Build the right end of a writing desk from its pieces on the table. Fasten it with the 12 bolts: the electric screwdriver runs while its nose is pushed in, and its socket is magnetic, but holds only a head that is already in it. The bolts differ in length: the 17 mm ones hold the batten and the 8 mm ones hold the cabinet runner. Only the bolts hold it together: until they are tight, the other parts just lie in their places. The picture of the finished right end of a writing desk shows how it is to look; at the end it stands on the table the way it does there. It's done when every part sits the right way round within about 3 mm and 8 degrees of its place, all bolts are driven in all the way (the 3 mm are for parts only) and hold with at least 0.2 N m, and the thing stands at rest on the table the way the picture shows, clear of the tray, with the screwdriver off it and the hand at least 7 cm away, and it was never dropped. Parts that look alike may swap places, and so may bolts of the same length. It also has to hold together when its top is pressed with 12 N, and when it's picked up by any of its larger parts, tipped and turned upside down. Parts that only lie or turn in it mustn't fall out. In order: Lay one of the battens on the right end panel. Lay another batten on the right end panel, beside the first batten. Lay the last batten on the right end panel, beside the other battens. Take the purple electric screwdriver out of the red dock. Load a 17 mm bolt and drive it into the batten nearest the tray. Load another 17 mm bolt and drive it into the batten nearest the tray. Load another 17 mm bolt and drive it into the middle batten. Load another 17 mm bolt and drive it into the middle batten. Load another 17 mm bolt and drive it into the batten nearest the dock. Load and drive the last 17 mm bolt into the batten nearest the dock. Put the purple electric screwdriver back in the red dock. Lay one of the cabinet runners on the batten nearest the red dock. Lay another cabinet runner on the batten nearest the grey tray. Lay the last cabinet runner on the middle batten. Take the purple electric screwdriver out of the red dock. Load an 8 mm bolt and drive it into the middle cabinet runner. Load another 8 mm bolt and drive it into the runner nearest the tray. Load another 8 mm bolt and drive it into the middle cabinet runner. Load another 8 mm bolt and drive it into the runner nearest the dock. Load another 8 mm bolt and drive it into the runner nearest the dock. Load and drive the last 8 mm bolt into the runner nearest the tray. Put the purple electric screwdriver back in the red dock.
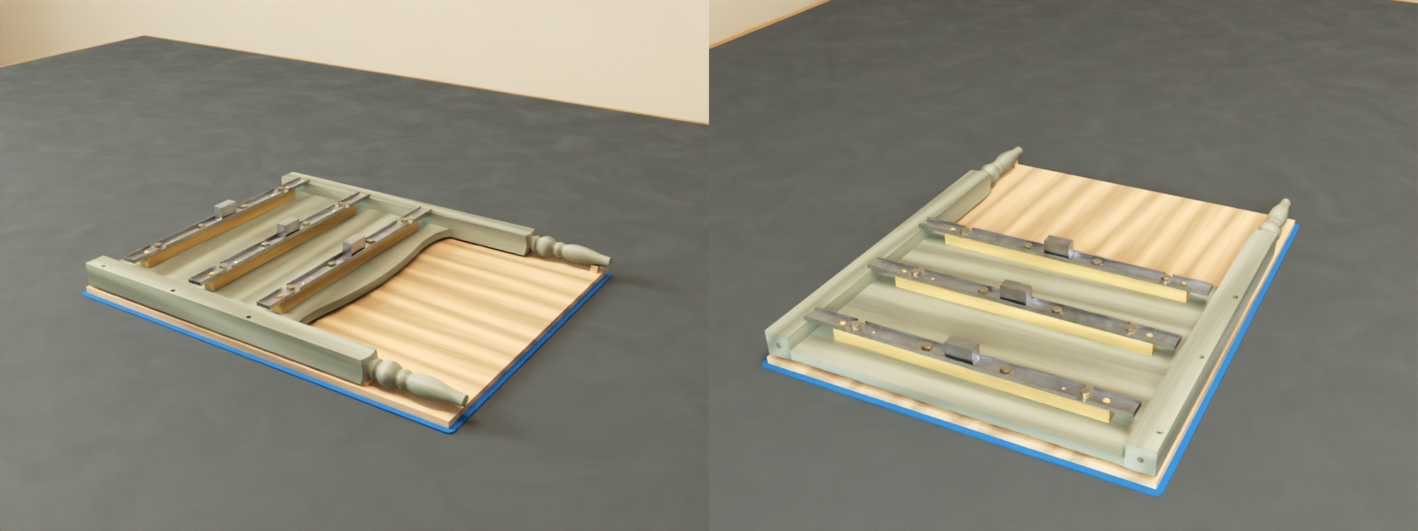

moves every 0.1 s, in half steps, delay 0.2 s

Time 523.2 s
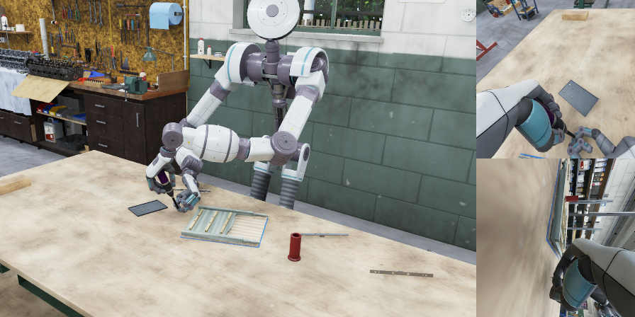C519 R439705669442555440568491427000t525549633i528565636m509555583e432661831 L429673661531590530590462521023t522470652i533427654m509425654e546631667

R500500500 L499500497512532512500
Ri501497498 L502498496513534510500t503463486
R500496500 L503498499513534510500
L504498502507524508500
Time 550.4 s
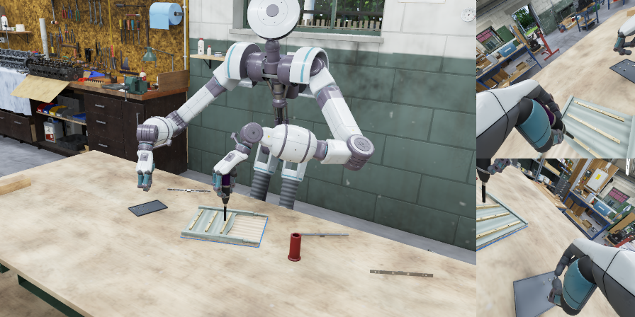C519 R405687682500600499492499400000t524544633i527573636m508554593e417648820 L490667637499600505573497569022t519470652i532428654m506426654e623632663

L499500497
hold
hold
L501500503
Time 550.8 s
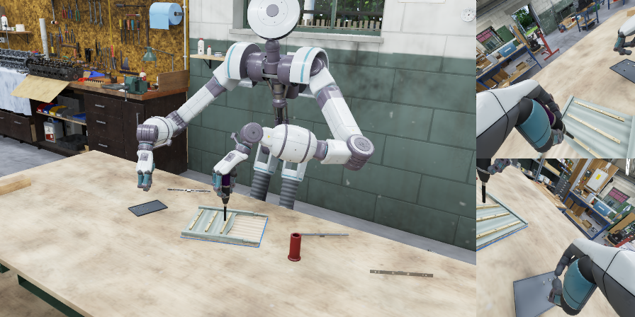C519 R405687682500600499492499400000t524544633i527573636m508554593e417648820 L490667636499600505573497569022t519470652i532428654m506426654e623632663

hold
hold
hold
hold
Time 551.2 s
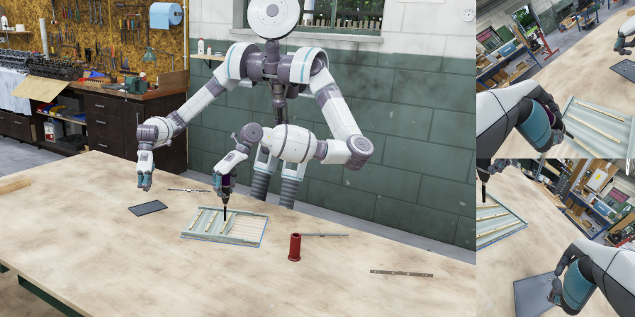C519 R405687682500600499492499400000t524544633i527573636m508554593e417648820 L490667637499600505573497569022t519470652i532428654m506426654e623632663

hold
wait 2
Le487538525
hold
hold
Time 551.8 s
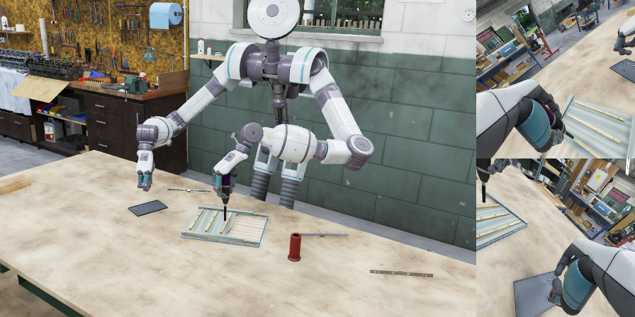C519 R405687682500600499492499400000t524544633i527573636m508554593e417648820 L490667636499600505573497569022t519470652i532428654m506426654e622635665

hold
L500496500
L500494500i498515494
hold
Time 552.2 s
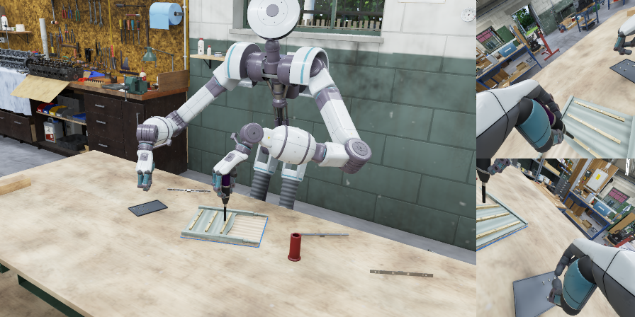C519 R405687682500600499492499400000t524544633i527573636m508554593e417648820 L490667636499600505573497569022t519470652i532428654m506426654e622637666

L500496500
hold
L501500498
L501504498
L500508500
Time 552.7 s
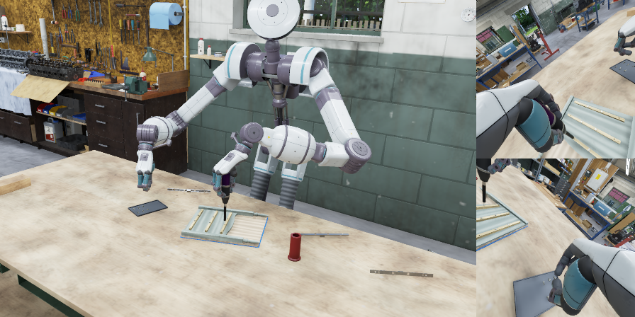C519 R405687682500600499492499400000t524544633i527573636m508554593e417648820 L490666636499600505573497569022t519470652i533428654m506426654e621637666

L499508502
L499506502
L500502500
L500500500
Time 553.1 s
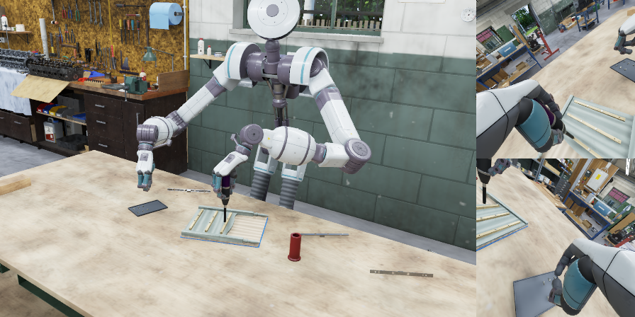C519 R405687682500600499492499400000t524544633i527573636m508554593e417648820 L490668636499600505573497569022t519470652i533428654m506426654e622638667

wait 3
L500498500
L500502500
L500506500
L500508500
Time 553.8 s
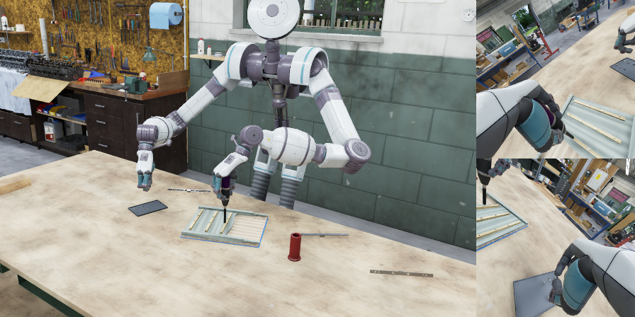C519 R405687682500600499492499400000t524544633i527573636m508554593e417648820 L490669636499600505573497569022t519470652i533428654m506426654e622638667

hold
hold
L500506500
Lt503463487
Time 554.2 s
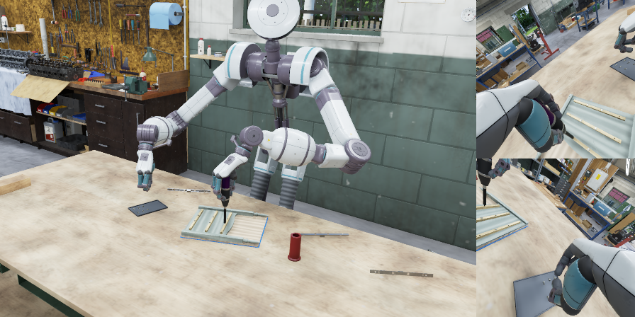C519 R405687682500600499492499400000t524544633i527573636m508554593e417648820 L490669636499600505573497569022t519470652i533428654m506426654e622638667

L500506500
hold
hold
hold
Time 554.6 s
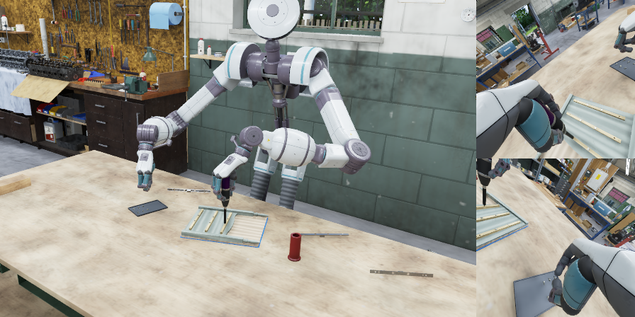C519 R405687682500600499492499400000t524544633i527573636m508554593e417648820 L490670636499600505573497569022t519470652i533428654m506426654e621638667

L500506500i497515494
hold
hold
hold
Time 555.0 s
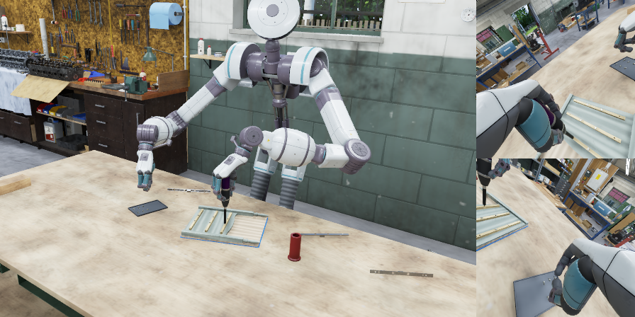C519 R405687682500600499492499400000t524544633i527573636m508554593e417648820 L490670636499600505573497569022t519470652i532428654m506426654e621638667

L500506500m502520490
hold
hold
L500506500m499519491
